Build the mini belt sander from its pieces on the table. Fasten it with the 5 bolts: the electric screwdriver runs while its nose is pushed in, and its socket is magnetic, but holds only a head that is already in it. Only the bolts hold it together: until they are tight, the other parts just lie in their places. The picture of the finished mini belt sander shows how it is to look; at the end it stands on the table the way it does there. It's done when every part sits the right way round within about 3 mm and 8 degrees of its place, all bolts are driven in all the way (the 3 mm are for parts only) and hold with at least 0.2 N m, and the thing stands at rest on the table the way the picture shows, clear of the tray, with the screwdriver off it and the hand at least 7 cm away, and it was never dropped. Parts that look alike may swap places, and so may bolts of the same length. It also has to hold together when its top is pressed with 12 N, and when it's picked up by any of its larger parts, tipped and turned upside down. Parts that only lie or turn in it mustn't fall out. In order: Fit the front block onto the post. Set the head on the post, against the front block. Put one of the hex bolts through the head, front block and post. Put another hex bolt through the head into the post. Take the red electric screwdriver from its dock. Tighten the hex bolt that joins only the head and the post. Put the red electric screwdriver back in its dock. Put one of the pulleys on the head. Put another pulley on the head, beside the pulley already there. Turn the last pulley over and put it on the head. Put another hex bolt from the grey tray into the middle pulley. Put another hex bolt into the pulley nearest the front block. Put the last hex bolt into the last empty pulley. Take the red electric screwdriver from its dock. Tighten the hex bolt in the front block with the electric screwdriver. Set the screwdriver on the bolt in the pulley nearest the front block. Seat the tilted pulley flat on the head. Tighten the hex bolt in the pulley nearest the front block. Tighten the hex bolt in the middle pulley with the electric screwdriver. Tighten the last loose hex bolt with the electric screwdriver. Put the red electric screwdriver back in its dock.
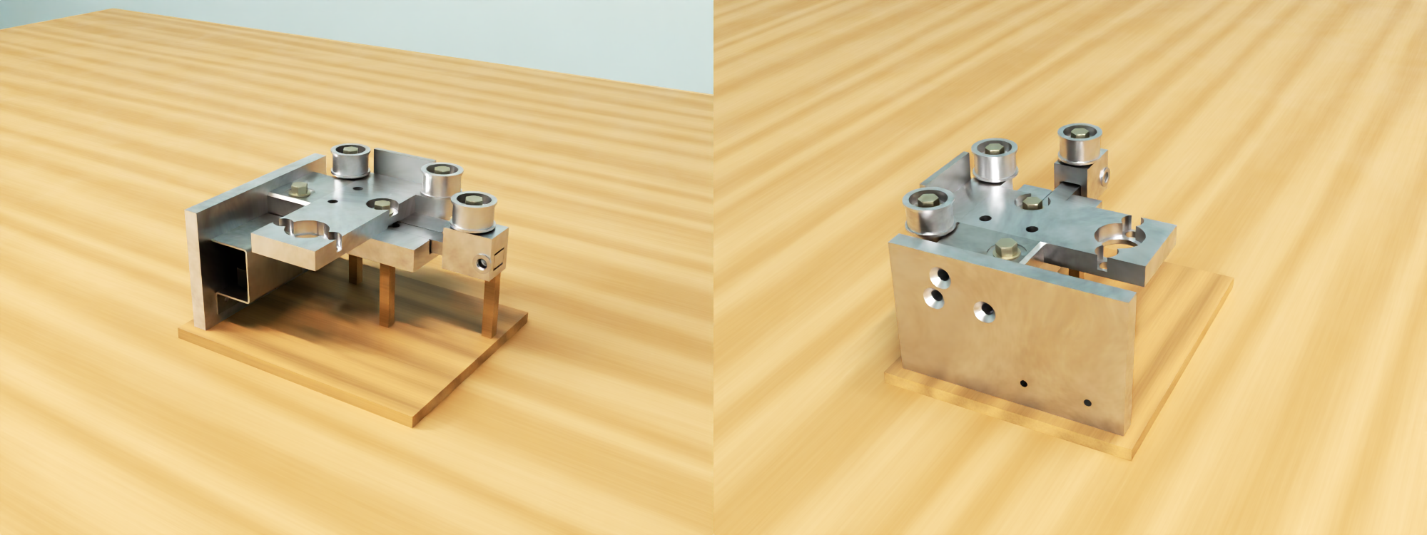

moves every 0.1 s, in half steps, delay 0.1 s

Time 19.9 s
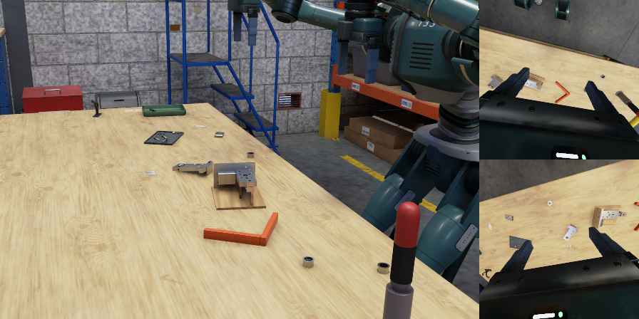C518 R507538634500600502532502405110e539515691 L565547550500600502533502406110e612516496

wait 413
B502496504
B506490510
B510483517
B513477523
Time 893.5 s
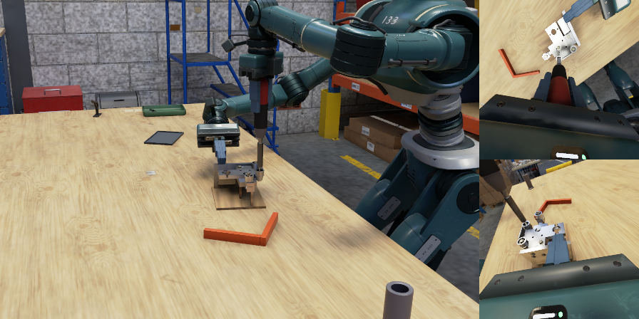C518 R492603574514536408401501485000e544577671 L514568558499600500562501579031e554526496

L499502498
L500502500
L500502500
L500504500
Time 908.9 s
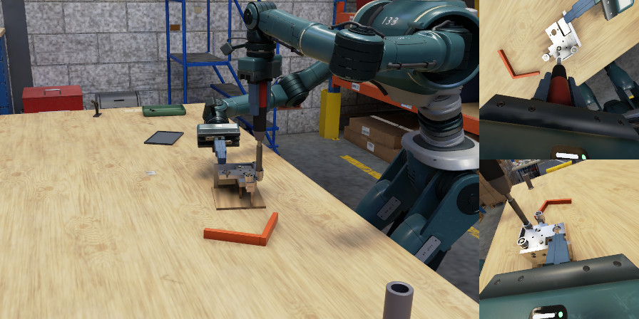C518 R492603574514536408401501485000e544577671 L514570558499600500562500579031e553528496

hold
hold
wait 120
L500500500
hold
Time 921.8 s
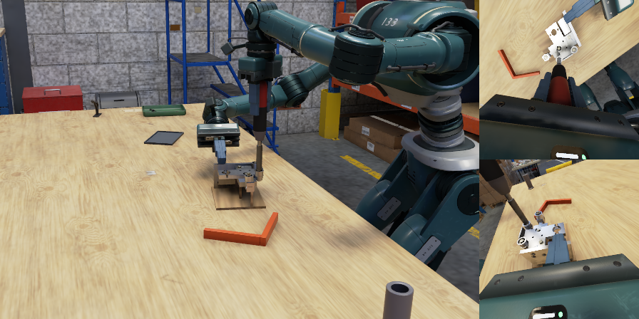C518 R492603574514536408401501485000e544578671 L514570558499600500562501579031e553529496

L501502502
hold
hold
hold
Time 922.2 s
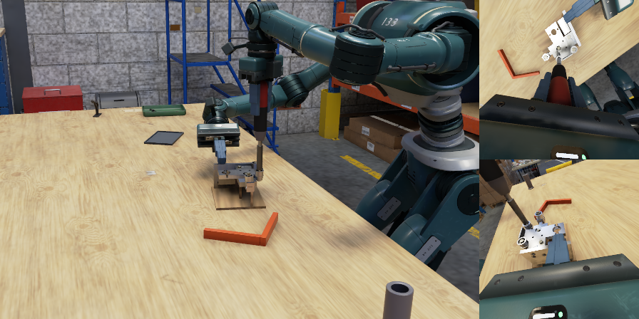C518 R492603574514536408401501485000e544578671 L514570558499600500562501579031e553529496

hold
Le498514501
Re500494497
hold
hold
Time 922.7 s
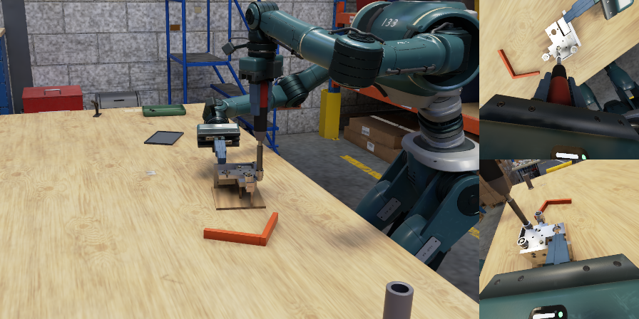C518 R492603574514536408401501486000e544578671 L514570558499600500562501579031e553531496

hold
L499504498
L499508498
hold
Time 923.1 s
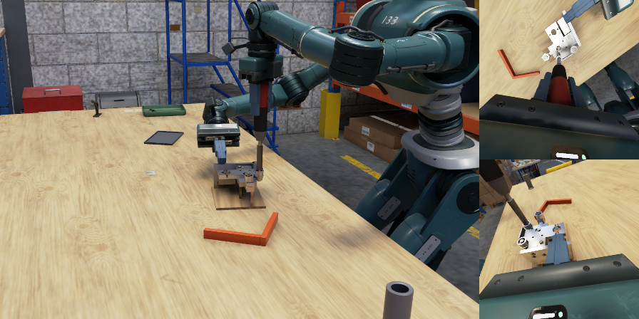C518 R492603574514536408401501485000e544577671 L514570558499600500562501579031e553530496

L500508500
L500510500
hold
L499510498
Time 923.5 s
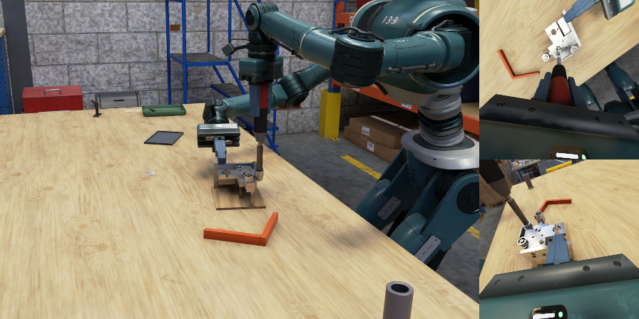C518 R492603574514536408401501485000e544577671 L514570558499600500562501579031e553531496

hold
L500510500
L500510500
L500512500
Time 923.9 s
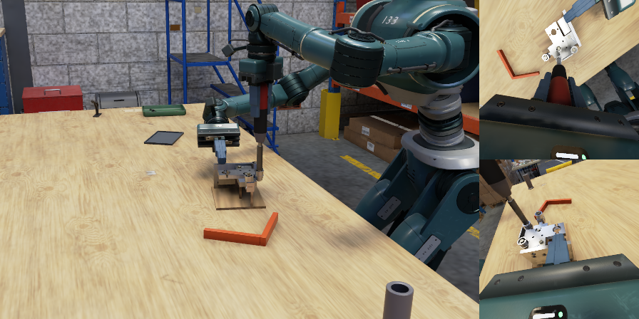C518 R492603574514536408401501486000e544577671 L514571558498600500562501579031e553531496

hold
hold
hold
L499512498
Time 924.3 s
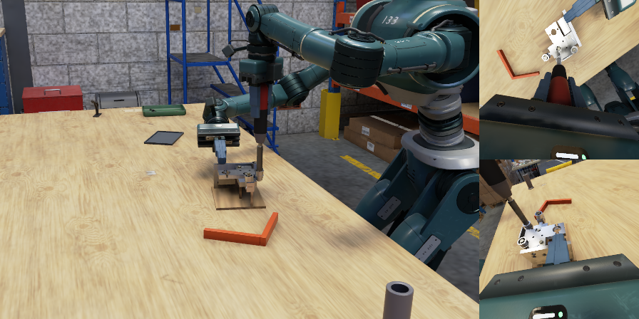C518 R492603574514536408401501486000e544577671 L514571558498600500562501579031e553531496

hold
hold
hold
hold
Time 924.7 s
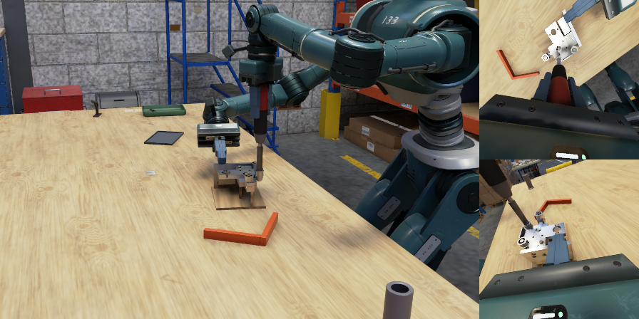C518 R493603574514536408401501485000e544577671 L514571558498600500562501579031e553531496

hold
hold
hold
Le496538505
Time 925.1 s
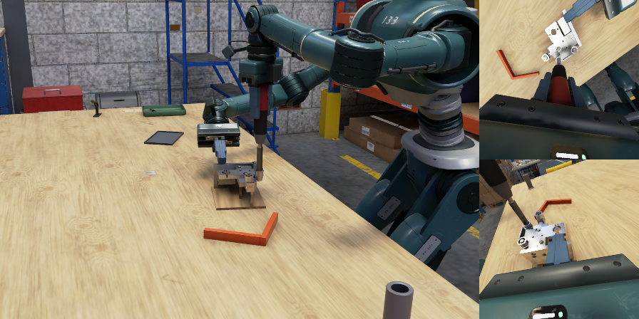C518 R492603574514536408401501485000e544577671 L514572558499600500562501579031e553531496

Re500500500 L500510500
Le500520503
hold
hold
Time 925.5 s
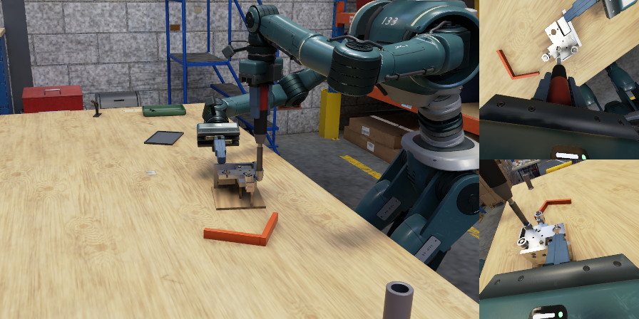C518 R492603574514536408401501486000e544577671 L514572558498600500562501579031e553535497

L497510500
hold
L499510498
hold
